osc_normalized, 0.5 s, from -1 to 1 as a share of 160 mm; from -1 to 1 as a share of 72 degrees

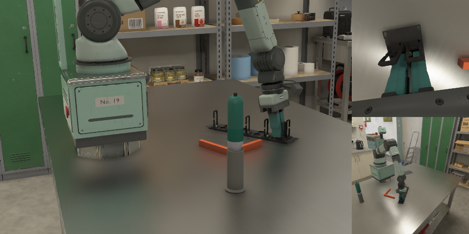R 499 -134 25, 9 -14 -99, -85 -53 0, 11. Camera -203 -1332 449, 29 92 -26, 95 -31 -3

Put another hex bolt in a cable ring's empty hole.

[-0.015, 0.021, 0.118, 0.000, 0.000, 0.000, 0.77]
